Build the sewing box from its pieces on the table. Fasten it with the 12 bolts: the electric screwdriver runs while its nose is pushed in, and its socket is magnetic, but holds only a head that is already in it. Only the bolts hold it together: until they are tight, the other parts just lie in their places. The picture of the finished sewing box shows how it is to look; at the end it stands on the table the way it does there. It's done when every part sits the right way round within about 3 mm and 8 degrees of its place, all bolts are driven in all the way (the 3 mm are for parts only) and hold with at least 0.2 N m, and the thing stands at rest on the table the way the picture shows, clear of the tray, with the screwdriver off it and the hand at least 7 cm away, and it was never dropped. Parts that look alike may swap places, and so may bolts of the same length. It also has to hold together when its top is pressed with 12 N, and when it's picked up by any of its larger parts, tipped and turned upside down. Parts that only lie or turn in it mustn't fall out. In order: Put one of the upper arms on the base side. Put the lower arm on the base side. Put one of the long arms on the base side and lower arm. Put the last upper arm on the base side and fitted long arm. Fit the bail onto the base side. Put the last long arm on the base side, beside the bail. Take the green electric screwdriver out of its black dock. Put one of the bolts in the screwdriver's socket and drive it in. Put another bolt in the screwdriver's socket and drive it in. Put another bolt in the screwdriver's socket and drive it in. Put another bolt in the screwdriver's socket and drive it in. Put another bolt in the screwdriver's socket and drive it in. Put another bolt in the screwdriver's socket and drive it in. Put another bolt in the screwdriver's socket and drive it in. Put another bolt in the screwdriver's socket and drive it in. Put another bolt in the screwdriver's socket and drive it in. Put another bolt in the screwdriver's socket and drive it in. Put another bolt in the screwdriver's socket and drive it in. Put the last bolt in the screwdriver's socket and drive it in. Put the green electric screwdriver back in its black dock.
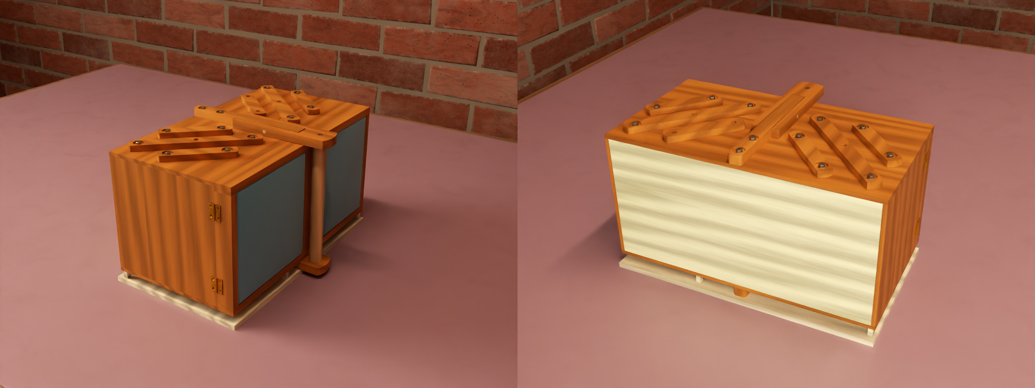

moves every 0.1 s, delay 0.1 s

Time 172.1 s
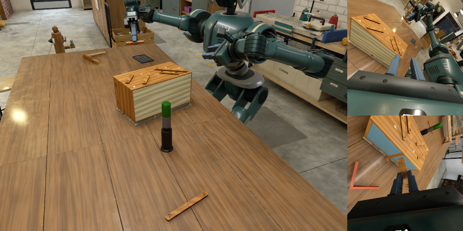C532 R456586550510573432498432427015e461575659 L530576481442533574559454567029e628581466

hold
hold
hold
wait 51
R502500499501501499500
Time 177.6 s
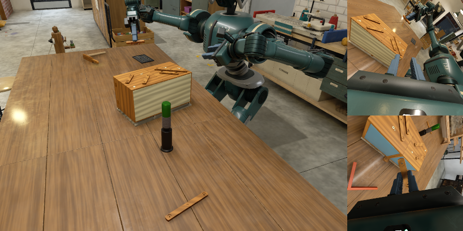C532 R456586549510572432498431427015e461575658 L530576481442533574559454567029e628581466

R505501498502504496500
R509503496504509492500
R513505493507516486500
R516507492509522482500e498487488
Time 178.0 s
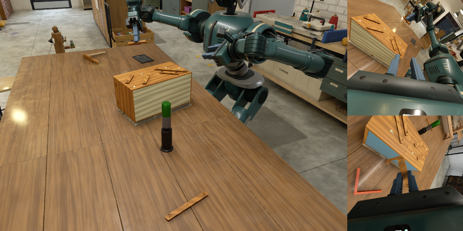C532 R459586547509575434485436425015e461574657 L530576481442533574559454567029e628581466

R516507492511525480500
R516506493511527480500
R514506493511528480500
R514505493511529481500
